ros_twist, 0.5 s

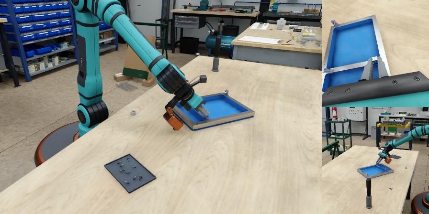R 690 -122 57, 51 47 -72, 68 -74 0, 14. Base. Camera 812 -1023 518, -29 85 -44, 94 33 0

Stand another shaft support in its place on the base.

twist: {linear: {x: 0.003, y: 0.004, z: -0.005}, angular: {x: 0.01, y: 0.02, z: -0.02}}
gripper: {position: 0.000}
cmd_vel: {linear: {x: 0.000, y: 0.000}, angular: {z: 0.000}}
